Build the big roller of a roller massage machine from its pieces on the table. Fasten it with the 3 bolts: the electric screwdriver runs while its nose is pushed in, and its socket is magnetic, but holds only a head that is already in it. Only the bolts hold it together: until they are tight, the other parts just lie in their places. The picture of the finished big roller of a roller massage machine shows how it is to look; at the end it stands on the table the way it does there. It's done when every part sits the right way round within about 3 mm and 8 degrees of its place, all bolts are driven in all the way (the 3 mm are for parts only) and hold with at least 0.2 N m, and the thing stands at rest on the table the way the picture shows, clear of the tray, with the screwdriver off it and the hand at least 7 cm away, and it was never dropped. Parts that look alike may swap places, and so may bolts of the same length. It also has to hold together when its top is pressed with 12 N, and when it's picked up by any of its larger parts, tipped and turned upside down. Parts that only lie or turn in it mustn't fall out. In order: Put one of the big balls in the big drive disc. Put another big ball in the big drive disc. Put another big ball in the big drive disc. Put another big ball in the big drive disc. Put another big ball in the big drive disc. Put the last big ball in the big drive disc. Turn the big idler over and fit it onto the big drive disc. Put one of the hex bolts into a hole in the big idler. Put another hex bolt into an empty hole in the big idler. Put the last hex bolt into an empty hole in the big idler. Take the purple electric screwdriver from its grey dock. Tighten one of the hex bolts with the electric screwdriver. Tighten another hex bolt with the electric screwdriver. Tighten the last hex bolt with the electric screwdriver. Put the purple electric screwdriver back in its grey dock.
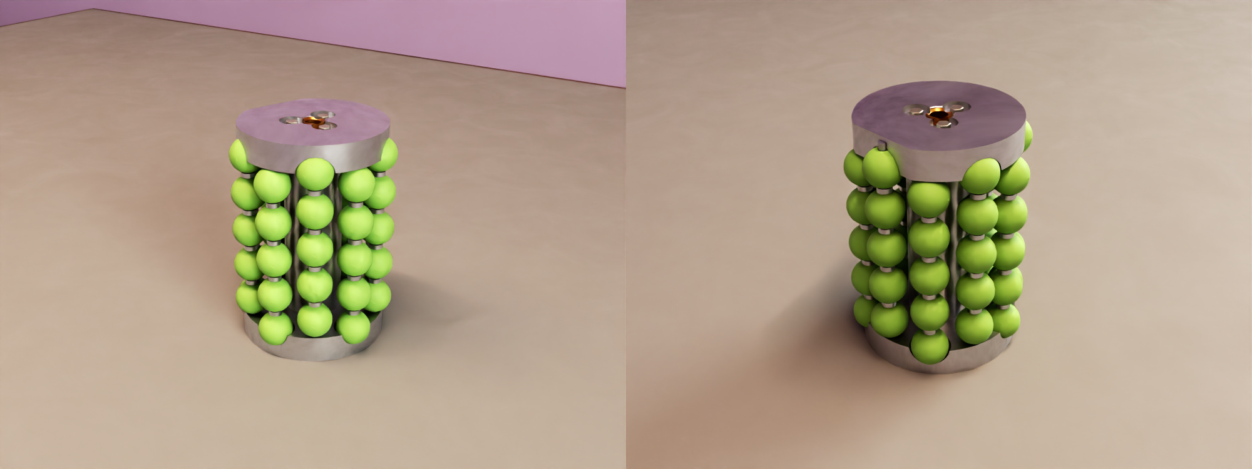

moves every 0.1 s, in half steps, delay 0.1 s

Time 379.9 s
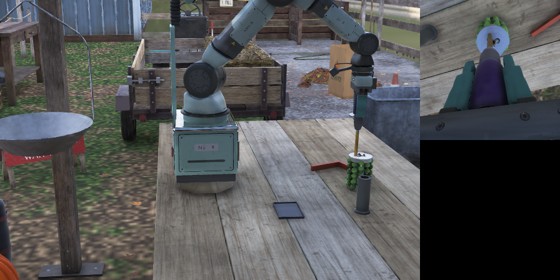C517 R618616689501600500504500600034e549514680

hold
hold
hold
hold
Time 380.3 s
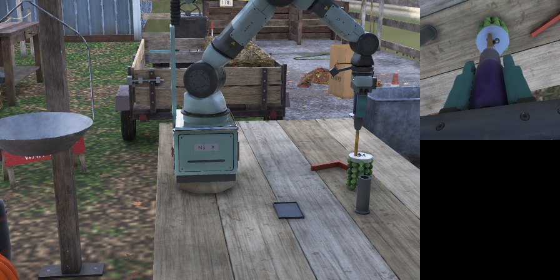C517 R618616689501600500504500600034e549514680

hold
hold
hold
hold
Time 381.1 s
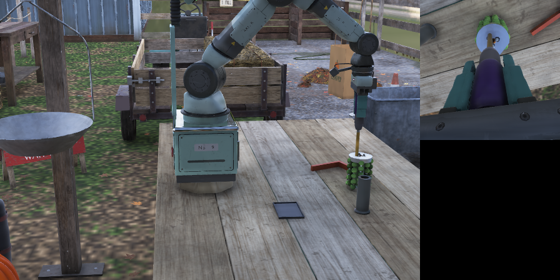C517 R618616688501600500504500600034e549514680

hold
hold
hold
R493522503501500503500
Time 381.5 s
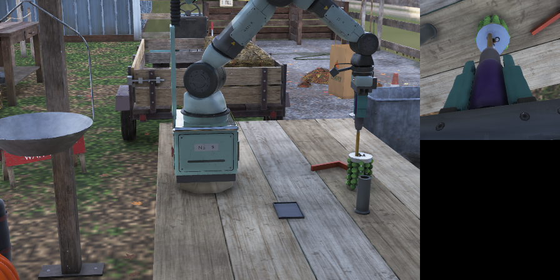C517 R618616688501600500504500600034e549514680

hold
hold
hold
hold
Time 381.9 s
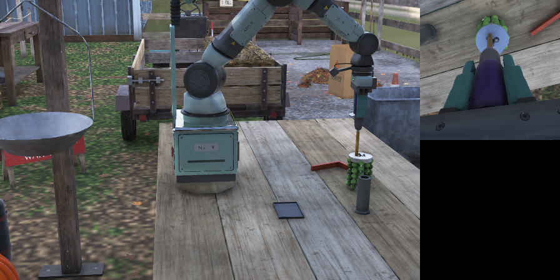C517 R618616688501600500504500600034e549514680

hold
hold
hold
hold
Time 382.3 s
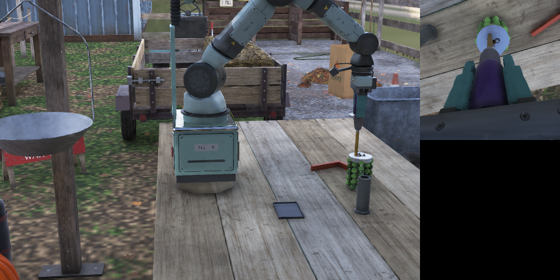C517 R618616689501600500504500600034e549514680

hold
hold
hold
hold
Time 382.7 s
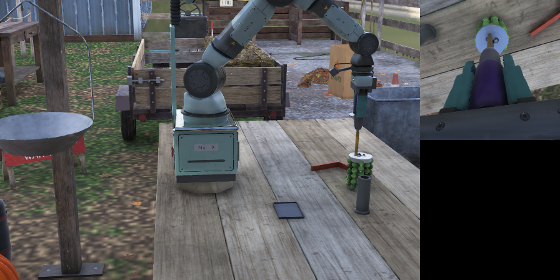C517 R618616688501600500504500600034e549514680

hold
hold
hold
R494522501
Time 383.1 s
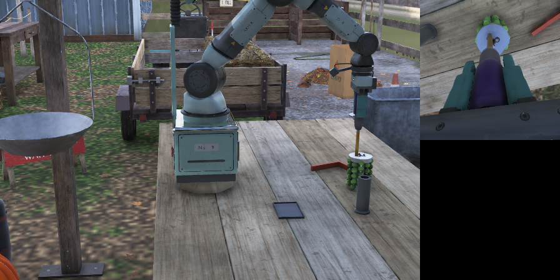C517 R618616688501600500504500600034e549514680

hold
hold
hold
hold
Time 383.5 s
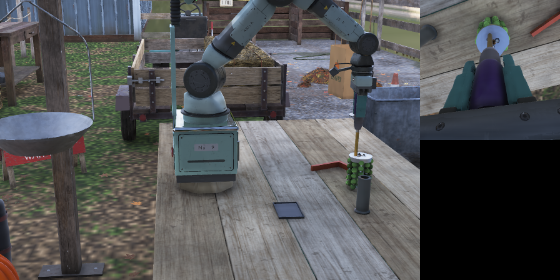C517 R618616689501600500504500600034e549514680

hold
hold
hold
hold
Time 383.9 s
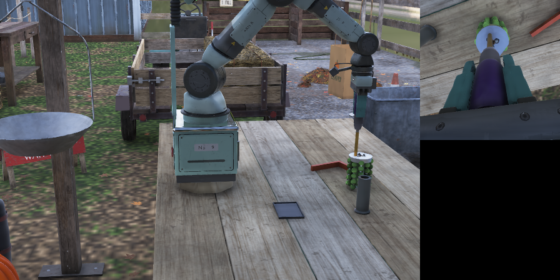C517 R618616689501600500504500600034e549514680

hold
hold
hold
hold
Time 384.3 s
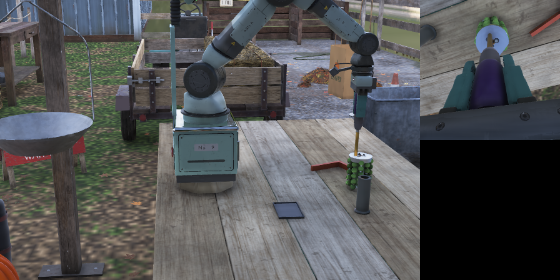C517 R618616688501600500504500600034e549514680

hold
hold
hold
hold
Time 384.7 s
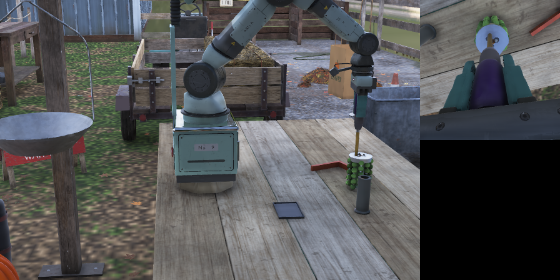C517 R618616688501600500504500600034e549514680

hold
hold
hold
hold
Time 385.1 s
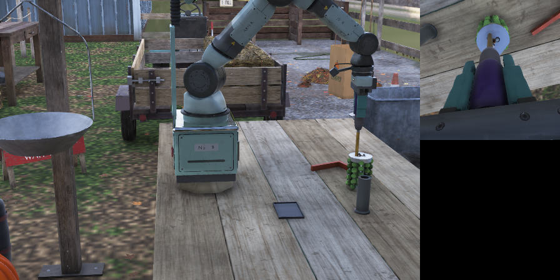C517 R618616688501600500504500600034e549514680

hold
R495518504
R496512500
R496506502
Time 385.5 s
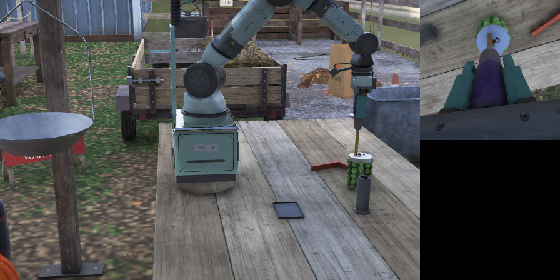C517 R618616689501600500504500600034e549514680

R496500500
R497492501
R498486499
R500480500
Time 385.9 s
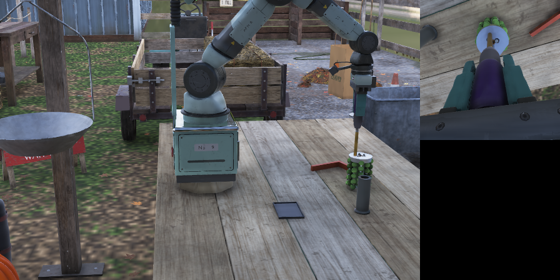C517 R618615688500600500504500600034e548513680

R500476500
R500484500
hold
hold
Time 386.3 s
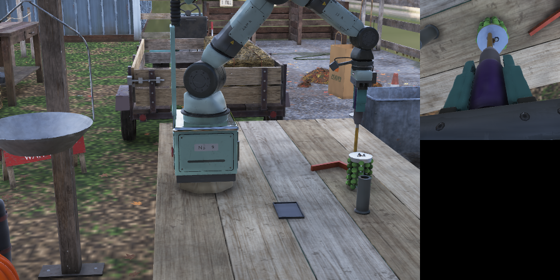C517 R618611688500600500504500600034e547512680

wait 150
R503498502
R511496509
R518496513
R519498514
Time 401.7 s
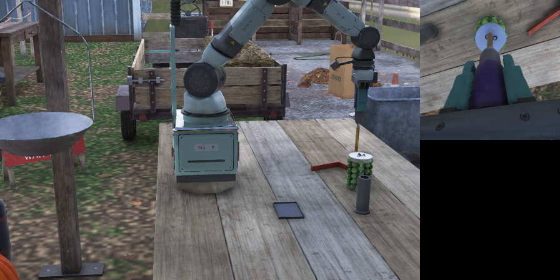C517 R619611690500600500504500600034e548513680

R515500514
R507498507
hold
hold
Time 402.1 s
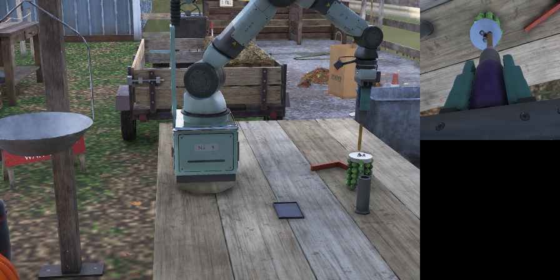C517 R622611692500600500504500600034e550515681

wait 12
R500502500
R500506500e504506493
R500510500
R501508498
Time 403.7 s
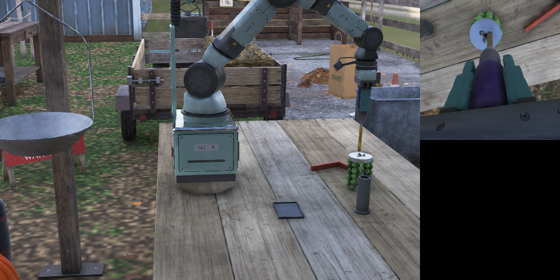C517 R622612692500600500504500600034e551515681

R501504498
R500502500
R500504500
R500504500
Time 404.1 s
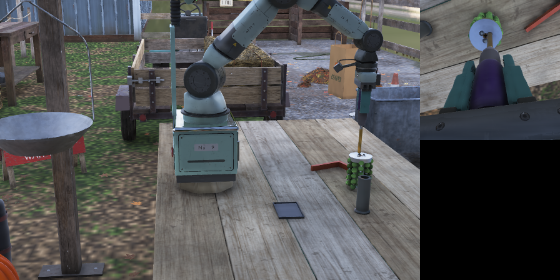C517 R622613692500600500504500600034e551516680

R500508500
R499510502
R499510502
R498512499
